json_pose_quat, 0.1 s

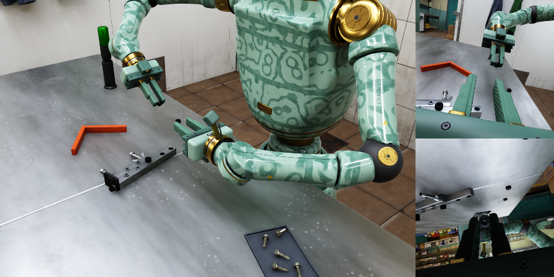R 421 -168 108, -1 83 -56, -100 -1 1, 16. L 467 33 130, -1 -100 0, -100 1 0, 26. Base. Camera 951 760 613, -52 -68 -51, -79 61 0
{"right": {"position": [0.421, -0.168, 0.108], "rotation": [0.329, -0.626, 0.621, 0.338], "gripper": 0.016}, "left": {"position": [0.467, 0.033, 0.130], "rotation": [0.501, 0.498, -0.503, 0.498], "gripper": 0.026}, "base": [0.000, 0.000, 0.000]}

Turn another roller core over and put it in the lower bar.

{"right": {"position": [0.439, -0.120, 0.116], "rotation": [0.402, -0.581, 0.580, 0.406], "gripper": 0.011}}
